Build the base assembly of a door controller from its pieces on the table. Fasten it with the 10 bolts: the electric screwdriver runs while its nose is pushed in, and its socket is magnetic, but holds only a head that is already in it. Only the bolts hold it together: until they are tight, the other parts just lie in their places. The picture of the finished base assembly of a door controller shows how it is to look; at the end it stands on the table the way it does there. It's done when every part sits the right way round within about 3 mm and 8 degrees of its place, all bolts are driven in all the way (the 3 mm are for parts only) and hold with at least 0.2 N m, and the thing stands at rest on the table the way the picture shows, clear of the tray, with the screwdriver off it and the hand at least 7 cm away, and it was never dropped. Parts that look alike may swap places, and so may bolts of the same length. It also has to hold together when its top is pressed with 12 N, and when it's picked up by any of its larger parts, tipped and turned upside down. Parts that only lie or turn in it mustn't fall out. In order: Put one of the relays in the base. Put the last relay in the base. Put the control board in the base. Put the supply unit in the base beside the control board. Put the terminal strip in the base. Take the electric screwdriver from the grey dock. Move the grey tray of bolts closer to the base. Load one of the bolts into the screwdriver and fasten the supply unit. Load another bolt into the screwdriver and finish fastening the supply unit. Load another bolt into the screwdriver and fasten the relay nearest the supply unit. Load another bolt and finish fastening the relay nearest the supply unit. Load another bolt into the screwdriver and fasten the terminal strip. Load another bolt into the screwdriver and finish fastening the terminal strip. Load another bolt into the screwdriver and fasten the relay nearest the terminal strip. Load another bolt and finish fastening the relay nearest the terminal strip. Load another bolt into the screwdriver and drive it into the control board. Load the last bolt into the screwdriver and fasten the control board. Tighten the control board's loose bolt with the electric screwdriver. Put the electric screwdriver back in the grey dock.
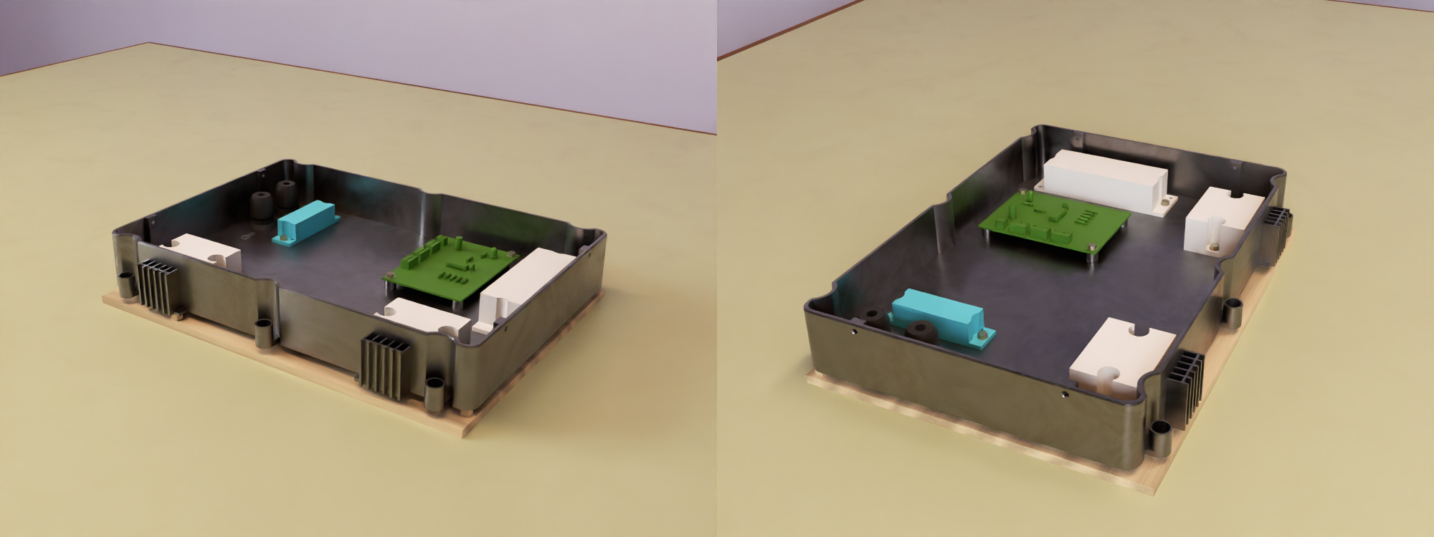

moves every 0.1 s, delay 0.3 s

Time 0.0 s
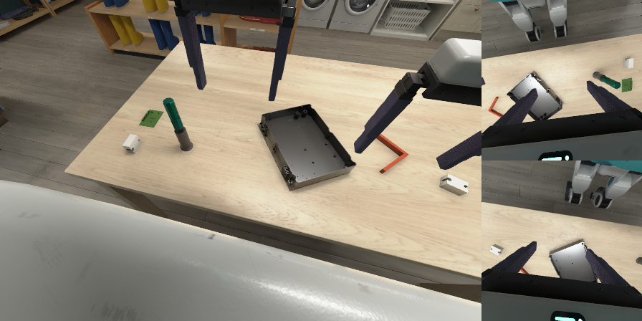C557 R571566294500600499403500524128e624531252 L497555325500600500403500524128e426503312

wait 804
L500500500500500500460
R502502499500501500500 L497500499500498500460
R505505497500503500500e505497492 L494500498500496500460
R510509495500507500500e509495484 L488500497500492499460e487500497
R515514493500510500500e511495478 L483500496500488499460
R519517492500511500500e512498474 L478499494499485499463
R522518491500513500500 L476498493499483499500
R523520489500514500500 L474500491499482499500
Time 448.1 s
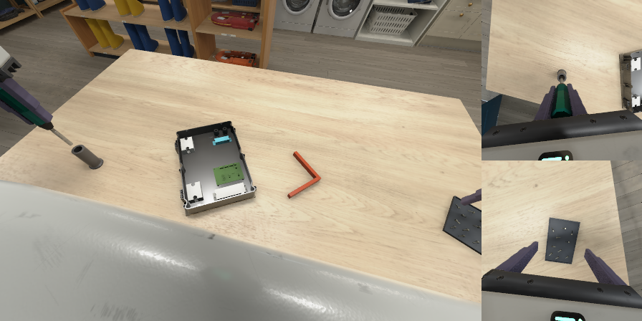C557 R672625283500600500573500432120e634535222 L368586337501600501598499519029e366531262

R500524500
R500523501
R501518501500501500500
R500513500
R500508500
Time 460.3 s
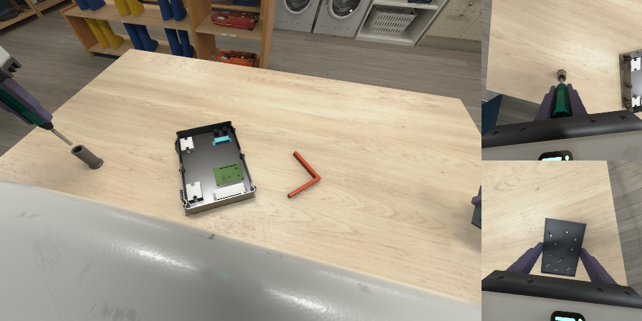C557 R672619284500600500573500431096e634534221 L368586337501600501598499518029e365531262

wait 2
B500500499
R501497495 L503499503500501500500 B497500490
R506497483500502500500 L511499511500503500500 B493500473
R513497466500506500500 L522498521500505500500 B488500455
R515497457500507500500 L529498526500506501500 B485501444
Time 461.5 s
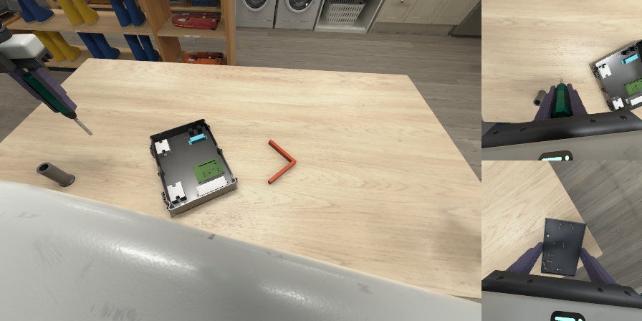C557 R678619266500600500566500425096e634534207 L380586349500600500600500509029e370531275

R485496542500493500500e499497534 L471501475500493499500 B489500498
R487496534500494500500 L476500477500495499500e492500476 B474500498
R493496515e499498514 L487498484500497500500 B461500495
R500496499 Le499505497 B456500494
Re500496500 B461500495
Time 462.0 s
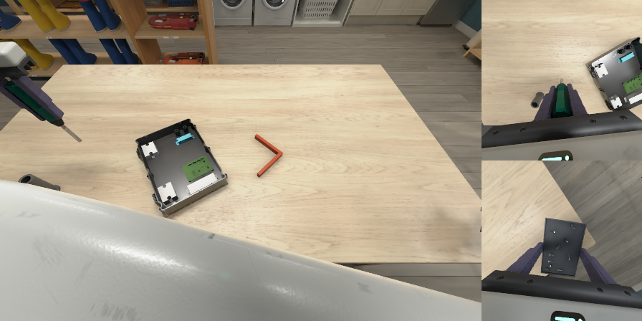C558 R673620281499600500572500431096e634535218 L370588339501600500599499517029e366531263

R499498501 L499501501e500504500 B475500497
R498496506e500496504 L498500500
R497498506499499500500 L497501499e499505497
R498496507e500496505 L498500500500500500500
R499498500 L497500497e500505498
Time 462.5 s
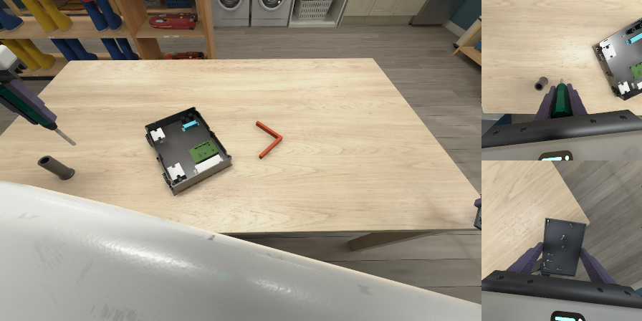C557 R673620282500600500572500431096e634535220 L369587338500600501598500518029e366531264

Re500496502
Le500503500
Re500496501
Le500505501
Re500496501
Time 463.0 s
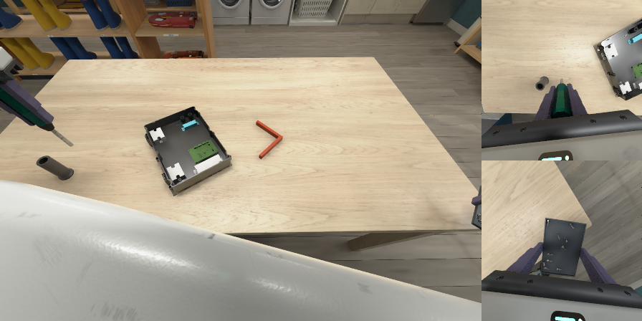C557 R672620284500600501573501431096e634535221 L368587337500600501598500518029e365531263

Le500505501
R500497502 L500500500
R499499499
hold
hold
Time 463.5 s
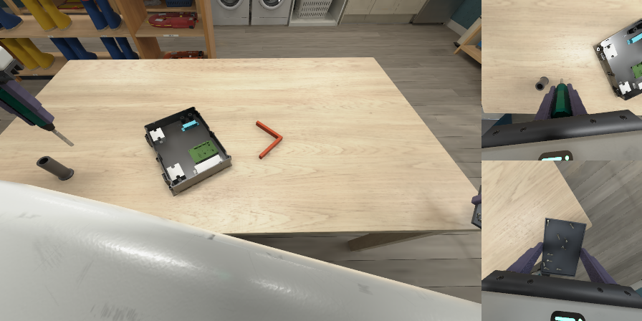C557 R672620284500600500573500431096e634535221 L368587337500600500598500518029e365531263

hold
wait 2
R498496500500499500500
R494496501500498500500
R486496504500495500500
R478496507500492500500
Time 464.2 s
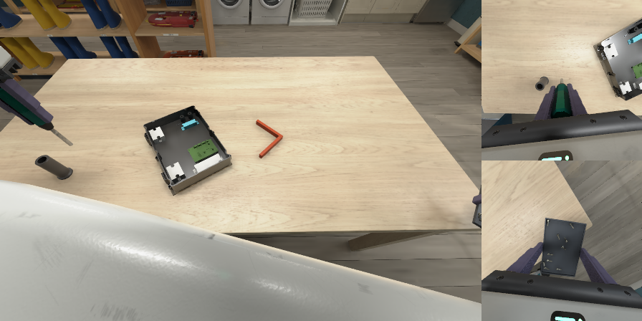C557 R672619284500600500573500431096e634535221 L368587337500600501598500518029e365531263

R471497510500489500500
R467498511500487500500
R465498512501487501500
R465497512501487501500
R464498512500486501500
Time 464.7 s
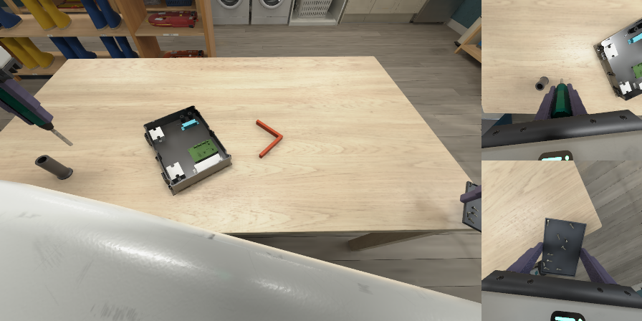C557 R661619288500600500582500443096e634535219 L368587337500600500598500518029e365531263

R463498512500486500500e499497509
R464498512500487500500 Le500498500
R465497512500487501500e499498511
R465497512500486501500
R465495513501486500500
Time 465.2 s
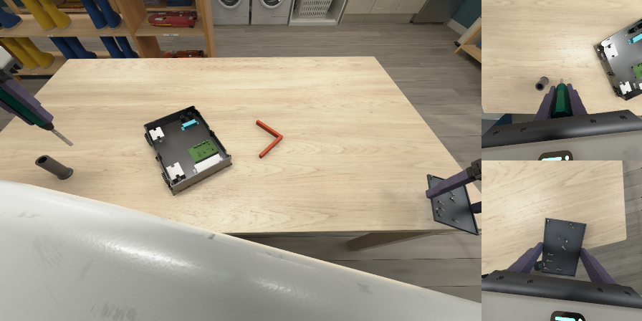C557 R642621294500600500594500466096e634536221 L368588337500600500598500518029e365532262

R465497511500487500500
R465497512500487500500
R465498512500486500500
R466498511500486500500
R465497510500487501500
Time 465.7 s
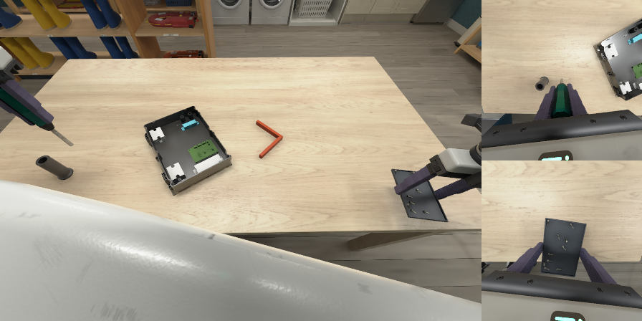C557 R622621301500600500600500491096e633536229 L368587337500600501598500518029e365531262

R464497510500487501500e493498520
R464498510500486500500 Le500500500
R464498511501486500500e491499523
R464497511500487500500
R465495512500487500500
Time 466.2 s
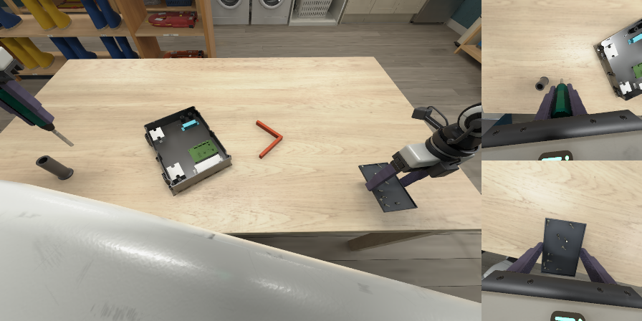C557 R603622307499600500598501518096e629538240 L368589337500600500598500518029e365532262

R465499510500486500500
R466499512500486500500
R465497512500487500500
R466497512501487500500
R466498511501486501500
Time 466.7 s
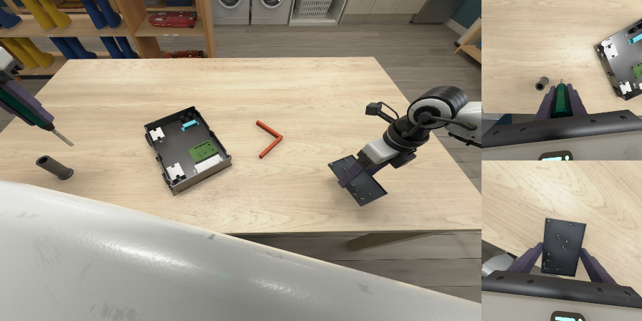C557 R583622314500600500590500543096e622537254 L368588337500600501598500518029e366531262

R465498511500487501500
R467501511500488500500e478500523
R472504510500489500500 Le500501500
R480511507501492500500e485506514
R488518503500495500500
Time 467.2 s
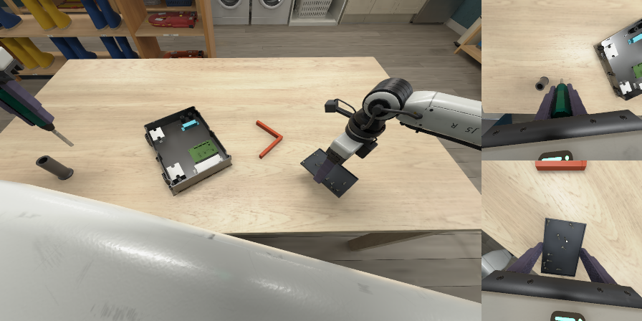C557 R564623320500600500576500565096e612539266 L368588337500600501598500518029e365531262

R494520502
R498523500
R499521499
R499516500
R500510500501500500500
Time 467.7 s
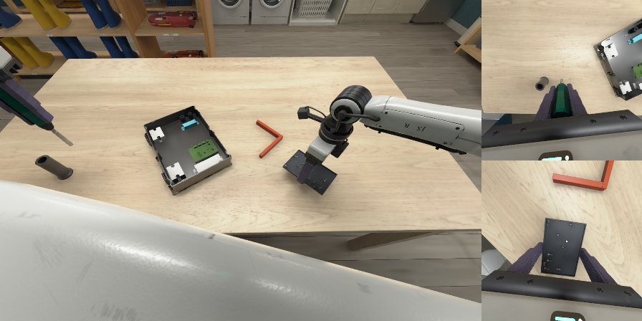C557 R556632323500600499569500573096e606544271 L368587337500600501598500518029e366531262

R500505499
R501501499
R501499500
R500498500
hold
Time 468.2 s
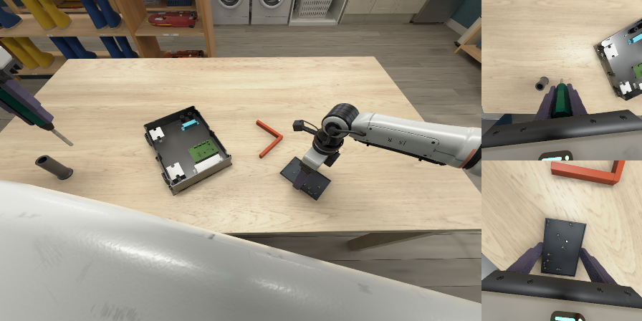C557 R556640323500600500569500573096e605548271 L368587337500600500598500518029e366531262

hold
hold
hold
R500498500500500500514
R500501500500500500511
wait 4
R500500499
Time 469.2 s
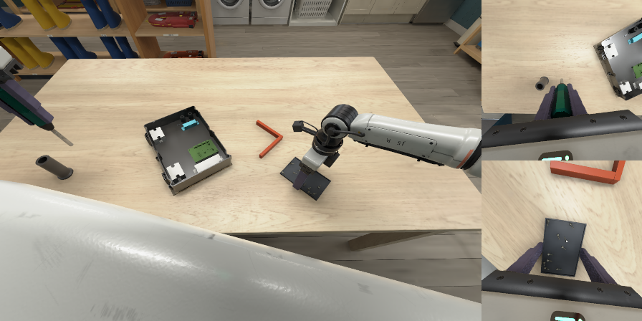C557 R556641323500600500569500573110e605548271 L368587337500600501598500518029e366531263

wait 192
L501499500
R500497500 L505499501
R500493500 L512498503
R500486500 L523497505
R501481499500499500460 L533496506
